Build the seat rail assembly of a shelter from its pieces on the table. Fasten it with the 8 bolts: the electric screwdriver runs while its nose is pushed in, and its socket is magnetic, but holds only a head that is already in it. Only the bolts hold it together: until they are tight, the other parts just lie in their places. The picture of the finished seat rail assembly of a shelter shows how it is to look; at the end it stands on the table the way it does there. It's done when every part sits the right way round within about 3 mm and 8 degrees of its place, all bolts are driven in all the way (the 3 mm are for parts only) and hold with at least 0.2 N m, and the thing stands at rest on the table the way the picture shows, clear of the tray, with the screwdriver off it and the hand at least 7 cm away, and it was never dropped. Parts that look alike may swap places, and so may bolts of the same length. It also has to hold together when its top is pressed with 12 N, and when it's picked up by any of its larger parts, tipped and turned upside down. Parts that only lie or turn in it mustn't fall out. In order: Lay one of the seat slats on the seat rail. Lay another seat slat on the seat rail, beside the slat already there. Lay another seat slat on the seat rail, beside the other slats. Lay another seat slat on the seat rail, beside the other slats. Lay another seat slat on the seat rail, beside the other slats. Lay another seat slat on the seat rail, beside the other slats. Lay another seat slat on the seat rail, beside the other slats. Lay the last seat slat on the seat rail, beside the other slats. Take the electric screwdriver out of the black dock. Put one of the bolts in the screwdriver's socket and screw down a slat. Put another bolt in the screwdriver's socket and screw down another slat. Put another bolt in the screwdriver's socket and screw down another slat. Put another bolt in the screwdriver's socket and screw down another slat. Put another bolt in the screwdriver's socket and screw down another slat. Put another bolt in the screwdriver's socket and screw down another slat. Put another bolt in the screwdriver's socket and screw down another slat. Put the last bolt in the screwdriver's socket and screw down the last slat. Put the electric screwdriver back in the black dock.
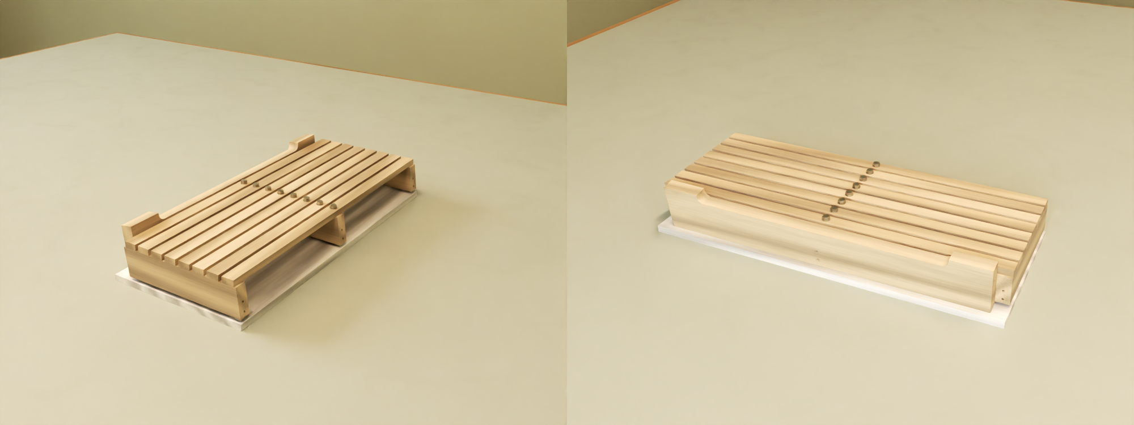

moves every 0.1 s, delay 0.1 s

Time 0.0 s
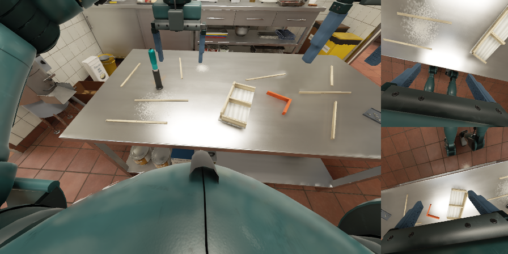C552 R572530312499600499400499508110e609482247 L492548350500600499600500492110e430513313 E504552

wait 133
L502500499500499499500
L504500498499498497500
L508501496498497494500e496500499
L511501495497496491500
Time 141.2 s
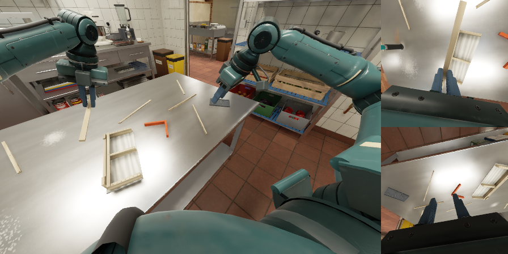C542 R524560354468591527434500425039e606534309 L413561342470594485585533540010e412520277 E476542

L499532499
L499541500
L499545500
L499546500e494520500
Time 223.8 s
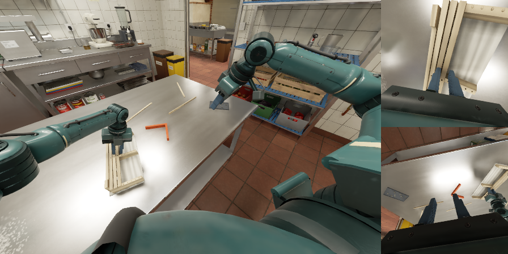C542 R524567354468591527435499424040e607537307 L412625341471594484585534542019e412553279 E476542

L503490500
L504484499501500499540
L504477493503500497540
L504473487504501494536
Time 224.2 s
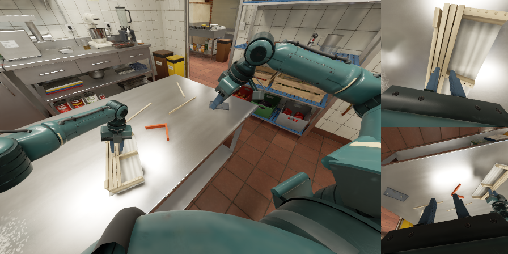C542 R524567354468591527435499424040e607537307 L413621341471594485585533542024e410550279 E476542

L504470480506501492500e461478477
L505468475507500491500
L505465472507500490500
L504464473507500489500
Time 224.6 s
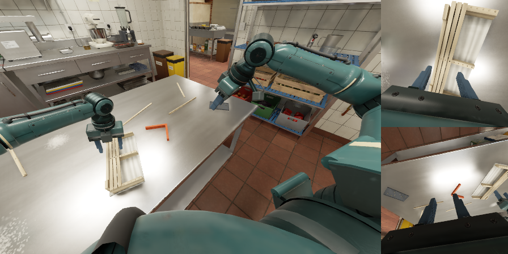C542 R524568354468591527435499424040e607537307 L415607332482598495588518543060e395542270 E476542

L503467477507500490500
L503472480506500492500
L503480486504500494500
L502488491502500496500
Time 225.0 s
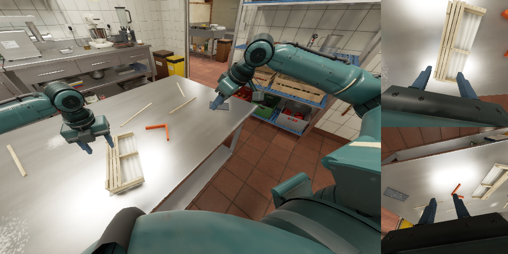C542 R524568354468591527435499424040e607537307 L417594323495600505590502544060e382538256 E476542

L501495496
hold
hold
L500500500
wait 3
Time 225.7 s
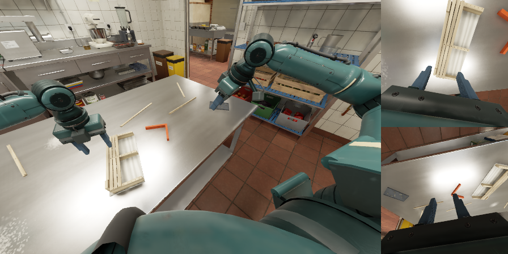C542 R524567354468591527435499424040e607537307 L417592321497600506590500544060e380537253 E476542

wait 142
E508500
E531500
E564500
E598500
E622500
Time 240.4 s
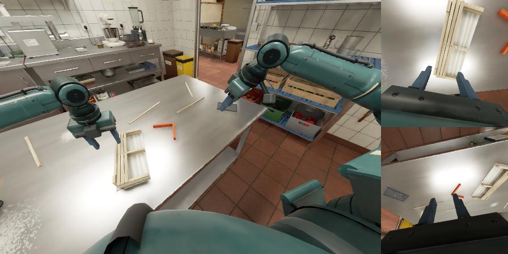C542 R537567351471591530427499432040e615537296 L427592329498600506594500534060e383537265 E482542

E633500
E627500
E604500
E569500
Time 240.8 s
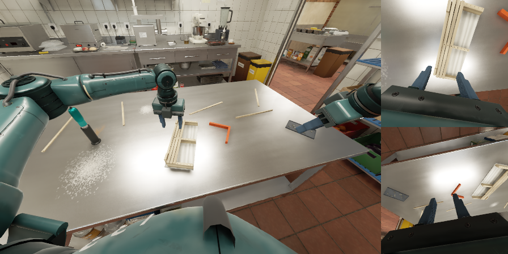C542 R594567315490591541402499478040e633537228 L488592351501600506598500482060e418537319 E513542

hold
hold
hold
hold
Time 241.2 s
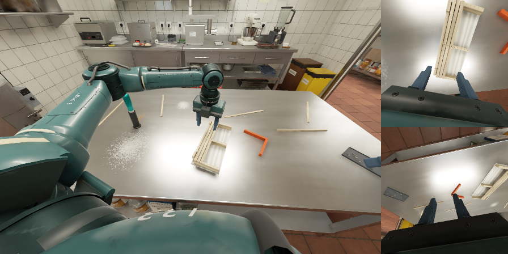C542 R612567290500591542400499501040e629537196 L517592351503600506591500460060e442537335 E526542

hold
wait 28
L500500501500501500470
L498501504501504500500
L495503507502508501500
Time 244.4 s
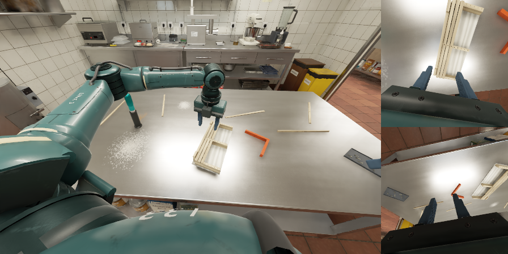C542 R612567290500591542400499502040e629537196 L518592351503600506591500458052e442537336 E526542

L490506514505516502500
L485509522507523504500e490499498
Re500502501 L481512528509529506500
L480512532510533507500
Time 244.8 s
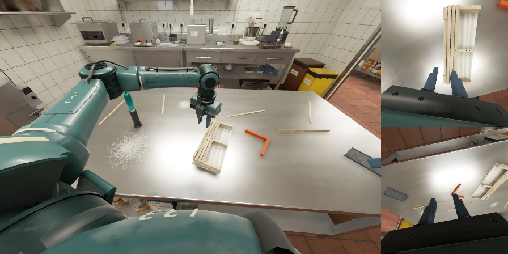C542 R612566290500591542400499502040e629536196 L513593358501599513576508436030e439535335 E526542

L480512533510534508500
L480515533510534510500
L481513534510534511500
L480513534510534512500
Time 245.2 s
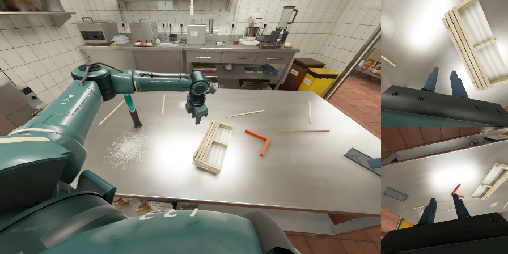C542 R612567290500591542400499502040e629536196 L505600372499596528535526410030e434537334 E526542

L479513534510533513500
L479514534510532515500
L480513533509532516500
L480512533509532517500e496500499
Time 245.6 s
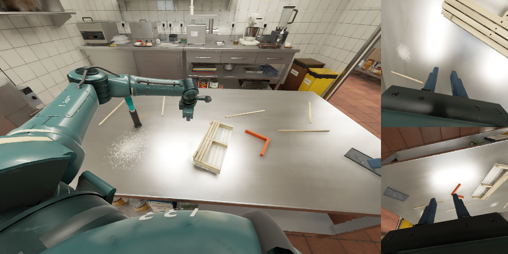C542 R612567290500591542400499502040e629536196 L496606387496591542483541410030e431539334 E526542

L480512533509531518500
L481512534510530519500
L481514534509529521500
L480513535509529522500
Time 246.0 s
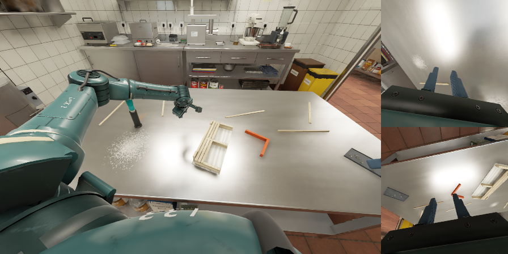C542 R612567290500591542400499502040e629537196 L488612401495583556436540434030e430540333 E526542

L480512534508528523500
L479513533508527523500e506503501
Re500501501 L481512529508524522500
L484510525507521520500e507504502
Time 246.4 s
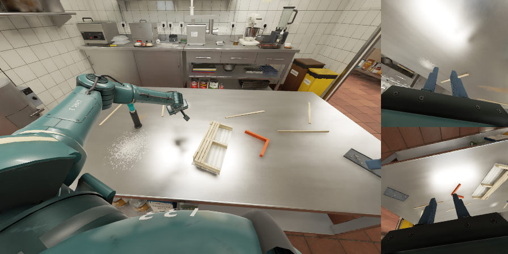C542 R612568290500591542400499502040e629537195 L479618416493574567406518471030e432544334 E526542

Re500504502 L489508518505516515500
L493501513503510510500
L496501506502504505500
hold
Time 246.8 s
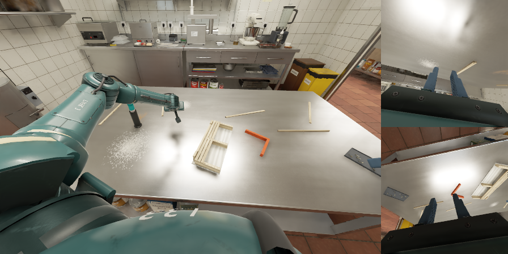C542 R612567290500591542400499502040e629537196 L475619423494568573400500491030e434543334 E526542

L500501500500500500500
hold
hold
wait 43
L498500501500500500496
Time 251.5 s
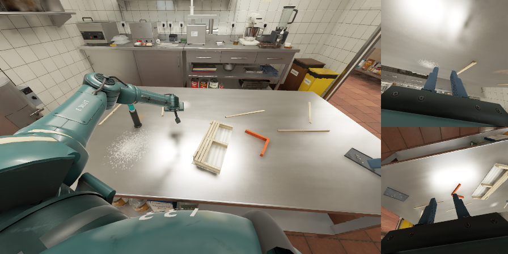C542 R612567290500591542400499502040e629537196 L475620423493568573400499492030e435543334 E526542

L494501503
L487504505
L479507508e489511497
L472508511500499500500
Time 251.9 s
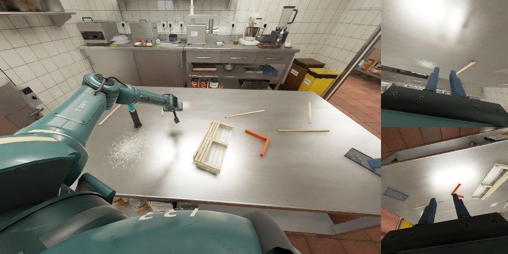C542 R612567290500591542400499502040e629537196 L472620424493568573400499492026e434544334 E526542

L466509513
L466509514
L467512511500499499500
L474512509
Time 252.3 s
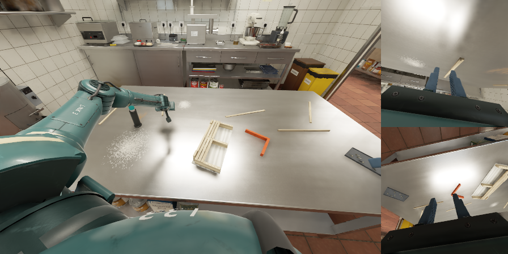C542 R612566290500591542400499502040e629536196 L459623429493568573400499491026e430548333 E526542

L483512507
L491512504
L497512502
L499510500
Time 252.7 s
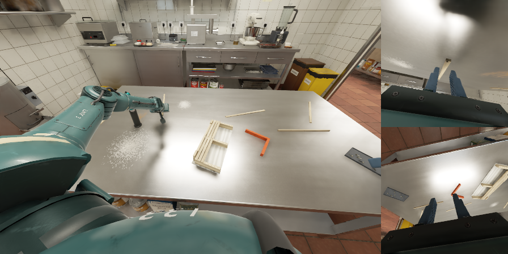C542 R612566290500591542400499502040e629536196 L451628432493568573401500490026e430552332 E526542

L500507500
L501504500
L501502500
hold
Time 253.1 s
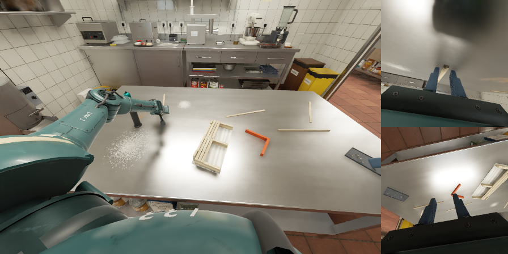C542 R612566290500591542400499502040e629536196 L451632432493568573401500490026e431554332 E526542

hold
L500500500500500500474
hold
hold
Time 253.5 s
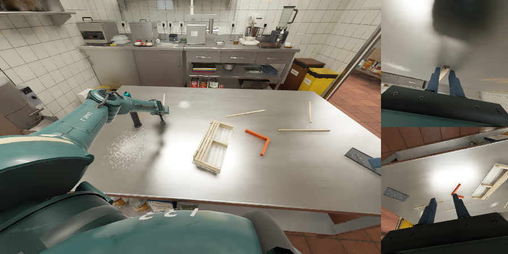C542 R612566290500591542400499502040e629536196 L451632432493568573401500490018e431554332 E526542

hold
hold
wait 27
L500497500
L500493500
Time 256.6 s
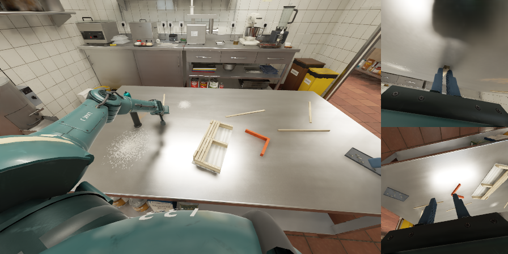C542 R612566290500591542400499502040e629536196 L451632432493568573401500490010e431554332 E526542

L500486501
L500478501
L501472499
L503470496499500498500
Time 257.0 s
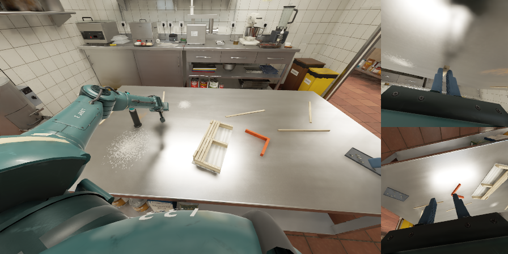C542 R612566290500591542400499502040e629536196 L451625432493568573401500490010e429551332 E526542

L509470490498500495500
L518472481496500491500
L526476473495500487500
L531478468494500484500
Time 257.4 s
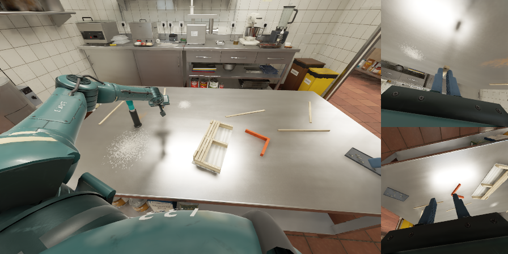C542 R612566290500591542400499502040e629536196 L456612426499571571401509490010e421543330 E526542

L534479465492499483500e481486491
Re500497500 L536478464491499483500
L537478464491499483500
L536481464490499484500
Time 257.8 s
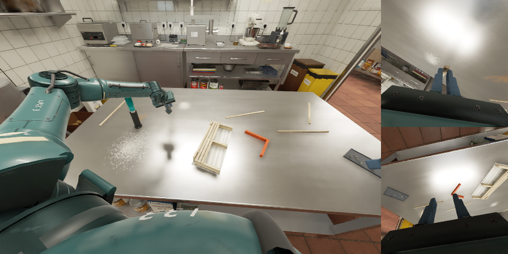C542 R612568290500591542400499502040e629537196 L471605412516576563406532486010e413539326 E526542

L536479464489499484500
L535478463489499484500e493492495
R499501502500499500500 L535477463489499484500
R496503505502496501500 L534477463488499485500
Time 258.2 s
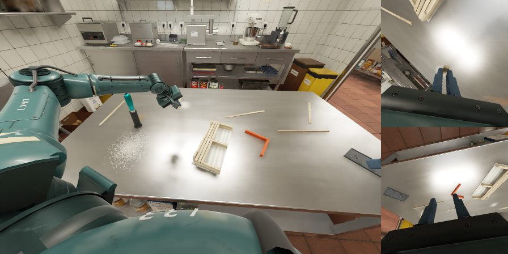C542 R612567290500591542400499502040e629537196 L485595396533579551416550478010e408536324 E526542

R492507512504490503500 L534477464487499486500
R487511519507484504500 L534477465487499486500
R482514525510479505500 L535477465487499486500
R478516529513476506500 L536477464487499486500e504494502
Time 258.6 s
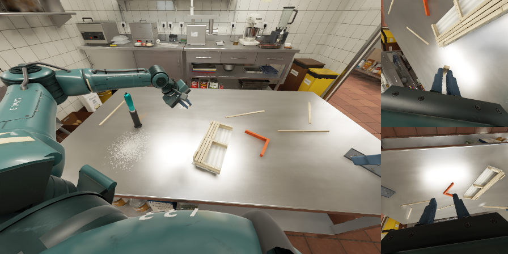C542 R608571296488587548401496484040e629538197 L500585381549579538428561467010e407534323 E526542

R477518531516474506500 L535478463486499487500
R477519532518474506500 L534479462485500488500
R477518533519475505500 L533479463485500489500
R477517533520476505500 L533477465485500489500e509495505
